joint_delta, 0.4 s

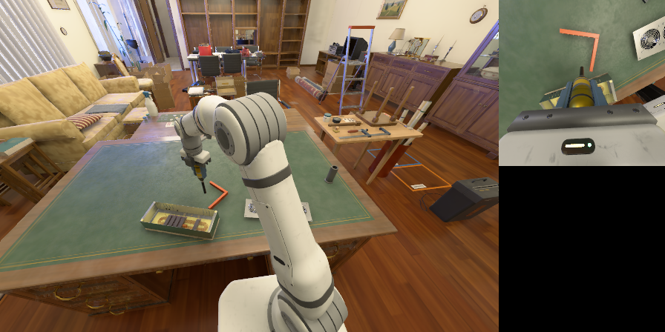R joints -31 28 91 0 61 -117, 544 288 208, 0 0 -100, -53 -85 -1, 33. Torso joints 430. Base. Camera 7 140 709, 74 -9 -66, -12 -99 0

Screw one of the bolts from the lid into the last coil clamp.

R407519456502523498467 B500500500
